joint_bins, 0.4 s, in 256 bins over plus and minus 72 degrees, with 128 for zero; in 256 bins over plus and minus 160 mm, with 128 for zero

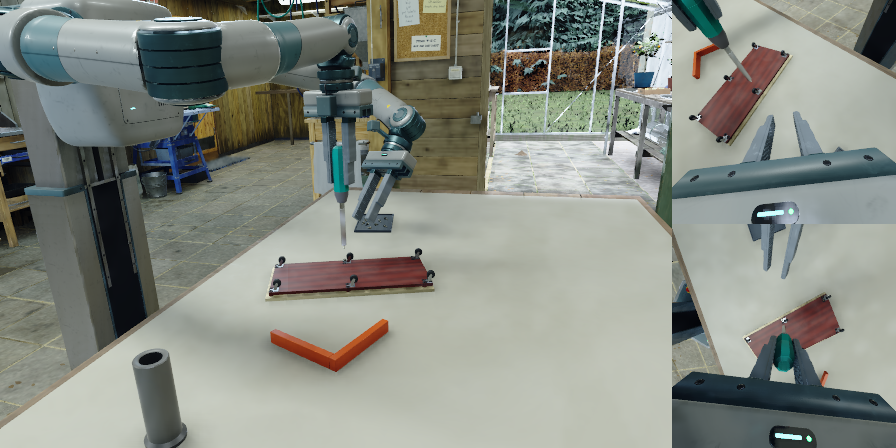R joints 82 20 -81 100 -96 97 6, 580 -30 960, 0 0 -100, 96 -28 0, 28. L joints 75 40 -98 85 -56 62 -94, 581 120 836, -28 -61 -74, -85 51 -10, 35. Torso joints 717. Base. Camera 882 -897 1156, -33 89 -30, 94 33 -5

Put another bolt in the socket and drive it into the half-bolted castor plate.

126 128 127 128 126 127 128 0 148 132 105 156 76 132 172 83 128 128 128 128
